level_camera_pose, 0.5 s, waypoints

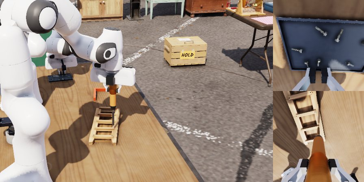R -90 703 1477, 0 100 1, 97 0 -23, 34. L -461 913 2165, 1 100 0, -94 1 -35, 10. Camera 940, 1 43 90, 100 -2 0
R477676619500600501597500477034 L385728791501600500406501465010

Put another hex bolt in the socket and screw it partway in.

R477677619500600501597500477000 L385730791500600500406500465010
